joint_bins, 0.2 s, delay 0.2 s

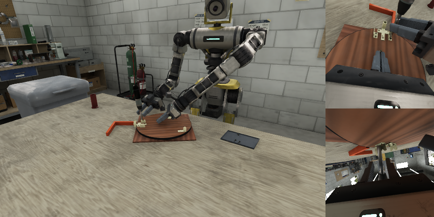R joints -6 16 -13 107 -27 -40 -136, 503 -259 72, 90 -17 -40, 18 98 -1, 34. L joints 80 -3 -131 69 -11 -8 -68, 493 -155 44, 35 -70 -62, -90 -44 -1, 2. Torso joints 435. Base. Camera 1280 328 481, -80 -47 -37, -49 87 -4

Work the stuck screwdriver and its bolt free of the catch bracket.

128 128 128 128 128 128 128 79 131 130 127 133 129 126 128 0 128 128 128 128
